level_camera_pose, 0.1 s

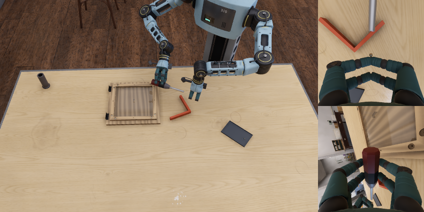R 13 1128 978, -17 49 -85, 19 86 46, 25, tips 18 -20 131, 19 21 130, -19 22 130, -19 -20 131. L 215 1143 894, 0 100 0, 34 -1 94, 0, tips 19 4 108, 19 -5 108, -19 -5 109, -19 5 109. Base. Camera 1995, 1 81 59, 100 -1 0
R503782495483549415519586546025t500500500i500500500m500500500r500500500 L554786474500600500534499594000t500500500i500500500m500500500r500500500 B500500500

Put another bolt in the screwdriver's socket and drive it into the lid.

R504782494483550415520586546010t501525489i499462478m499462478r499538477 L550786475500600501538500593000t500495496i500506495m500507495r500493495
